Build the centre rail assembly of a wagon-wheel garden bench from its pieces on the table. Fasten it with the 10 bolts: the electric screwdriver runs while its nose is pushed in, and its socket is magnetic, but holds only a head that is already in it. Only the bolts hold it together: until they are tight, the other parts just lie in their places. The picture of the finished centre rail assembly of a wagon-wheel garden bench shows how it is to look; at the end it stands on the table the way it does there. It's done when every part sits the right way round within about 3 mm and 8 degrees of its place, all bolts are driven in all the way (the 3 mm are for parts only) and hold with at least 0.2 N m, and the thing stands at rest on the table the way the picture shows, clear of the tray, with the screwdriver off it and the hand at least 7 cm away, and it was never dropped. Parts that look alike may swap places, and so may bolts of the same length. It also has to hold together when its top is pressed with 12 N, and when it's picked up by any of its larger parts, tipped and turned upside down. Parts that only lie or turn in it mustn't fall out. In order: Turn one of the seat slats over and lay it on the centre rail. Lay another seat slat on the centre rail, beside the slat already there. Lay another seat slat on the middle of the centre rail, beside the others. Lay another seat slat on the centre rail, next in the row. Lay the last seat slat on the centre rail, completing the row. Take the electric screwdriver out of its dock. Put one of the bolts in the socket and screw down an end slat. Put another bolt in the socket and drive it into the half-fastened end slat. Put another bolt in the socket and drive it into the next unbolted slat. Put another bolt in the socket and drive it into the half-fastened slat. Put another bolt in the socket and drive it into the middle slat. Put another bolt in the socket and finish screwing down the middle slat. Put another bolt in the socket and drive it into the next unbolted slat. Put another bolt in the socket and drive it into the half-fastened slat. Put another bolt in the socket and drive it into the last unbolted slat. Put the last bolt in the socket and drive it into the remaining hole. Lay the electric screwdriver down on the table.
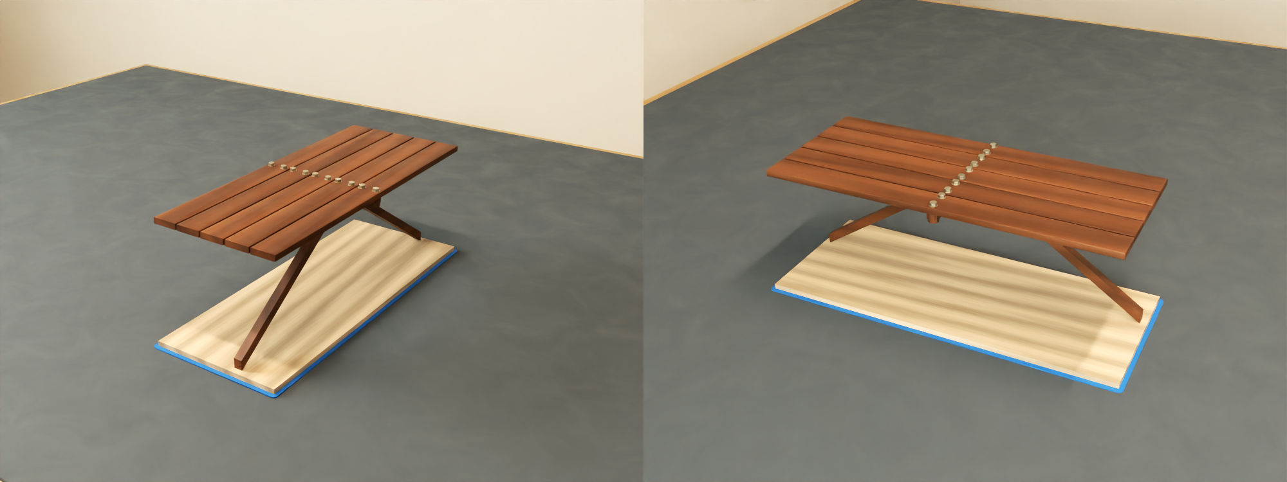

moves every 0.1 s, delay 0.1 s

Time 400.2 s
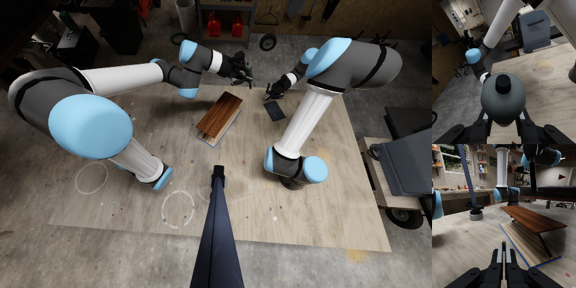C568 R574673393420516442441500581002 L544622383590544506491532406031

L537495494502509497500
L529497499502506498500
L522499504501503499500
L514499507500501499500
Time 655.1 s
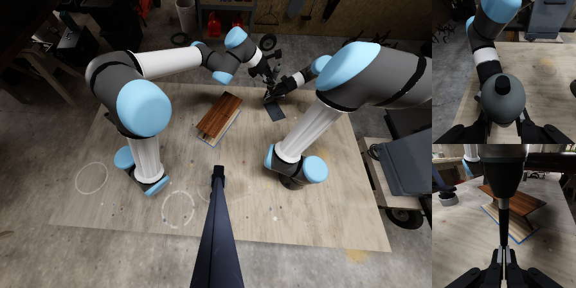C568 R575672393416546472468500595002 L571637391574568501500501400031

R500500500499498501500
R500500500500504501500 L499500500
R500499500500503500500
R500499500 L500500500
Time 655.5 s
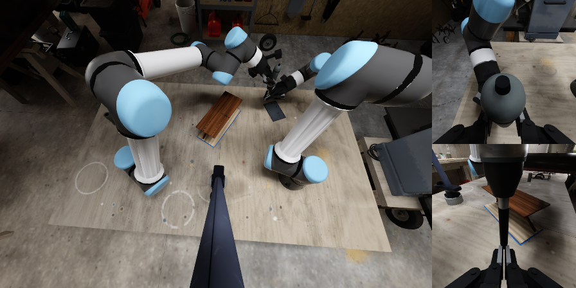C568 R575672393417546468464500593002 L571637391574567501500501400031

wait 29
R500500500500500500514
R500500500500500500504
hold
hold
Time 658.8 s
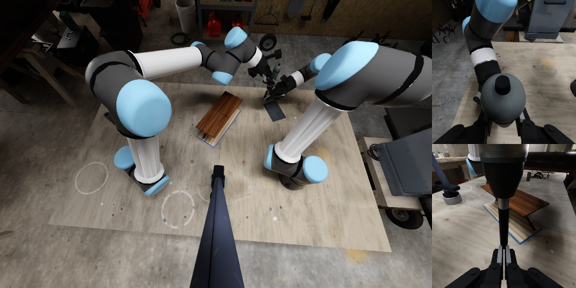C568 R575672393417546468464500593002 L571637391574568501500501400031

hold
L500498500500500500500
R502499501 L500496500
R505497502 L500492500
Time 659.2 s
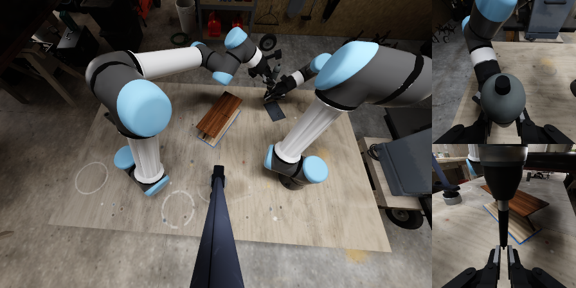C568 R575672393417546468464500593010 L572637391573568500500501400031

R510495504 L495491498500501500500
R514492506 L486493496500503500500
R511489509500498500500 L477496493500506500500
R501486513500493500500 L471497491500508500500
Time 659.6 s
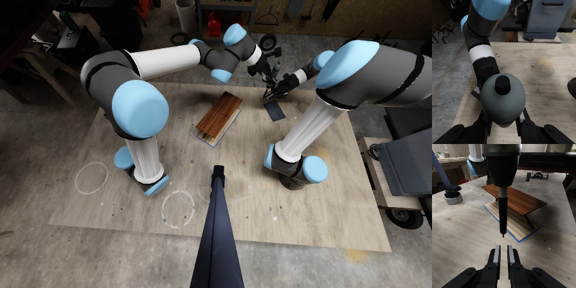C568 R579670395417546468464500593010 L569634390573568499498501400031

R486486516500488500500 L465499489499510500500
R471486517500484499500 L458499487500512501500
R461487517501482499500 L454499485500513501500
R457488518501481500500 L452499485499514501500
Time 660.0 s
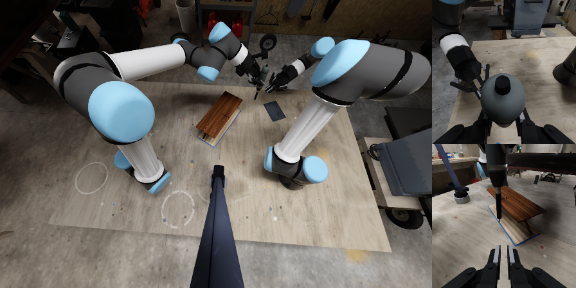C568 R572663402426548453447500585010 L552634385573568488482502402031

R456488518500481500500 L451499485499515501500
R457488517500482500500 L451499484499515501500
R460490516500484500500 L451499484499514501500
R465493513500485500500 L452500485499514501500
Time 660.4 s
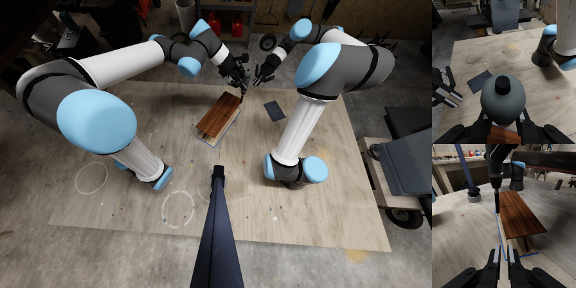C568 R554658410441549436426500567010 L530634378569568473463501407031

R471498505500489500500 L455499486500513501500
R480505495500494501500 L461500487500512501500
R487509491 L470504490499509501500
R493508492 L482511494499506501500
